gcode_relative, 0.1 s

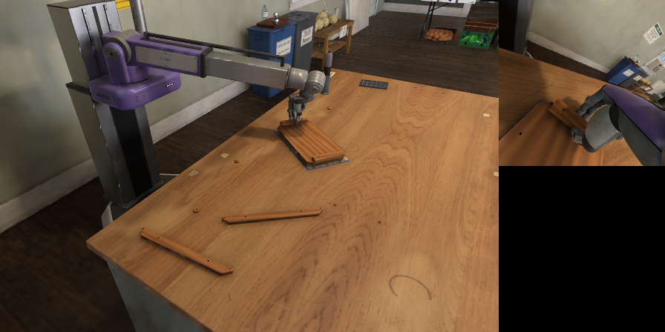R 679 306 46, 0 -2 -100, -81 58 -1, 21, tips 15 30 122, 24 67 123, 7 66 123, -8 29 65, -17 31 57. Base. Camera 1244 -839 698, -47 67 -58, 83 56 -2

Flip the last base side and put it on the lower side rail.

G91 G1 X-0.2 Y-0.2 Z-0.5 A0.0 B0.0 C0.0 S7.0
